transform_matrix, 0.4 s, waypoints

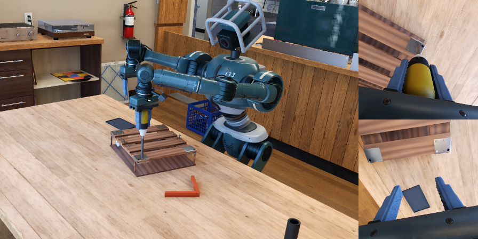R 421 -258 252, 1 0 -100, 99 -13 1, 59. L 581 33 222, 0 0 -100, 100 4 0, 35. Base. Camera 1475 1141 803, -65 -67 -36, -73 68 8
right matrix: 0.130 0.991 0.006 0.421 0.992 -0.130 0.003 -0.258 0.004 0.005 -1.000 0.252; gripper: 0.059
left matrix: -0.044 0.999 -0.003 0.581 0.999 0.044 -0.002 0.033 -0.002 -0.003 -1.000 0.222; gripper: 0.035
base: 0.000 0.000 0.000

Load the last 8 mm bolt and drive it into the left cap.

right matrix: 0.130 0.992 0.006 0.421 0.992 -0.130 0.004 -0.258 0.004 0.005 -1.000 0.252
left matrix: -0.044 0.999 -0.004 0.581 0.999 0.044 -0.006 0.033 -0.006 -0.004 -1.000 0.214; gripper: 0.000
